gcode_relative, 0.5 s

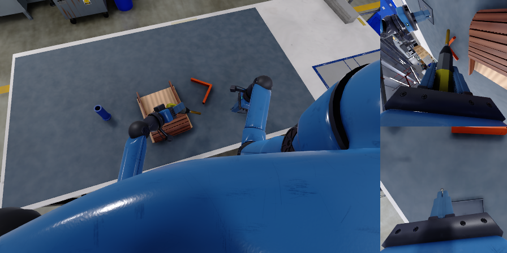R 427 -363 53, 5 30 -95, 93 -37 -6, 2. L 451 -67 194, 50 -73 -47, 35 66 -66, 38. Base. Camera 85 -16 880, 35 -10 -93, -28 -96 0

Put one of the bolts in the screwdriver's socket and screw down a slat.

T1 G91 G1 X8.5 Y87.6 Z2.2 A9.8 B-4.8 C11.9 S0.3
T2 G91 G1 X0.0 Y0.0 Z0.0 A0.0 B0.0 C0.0 S28.0
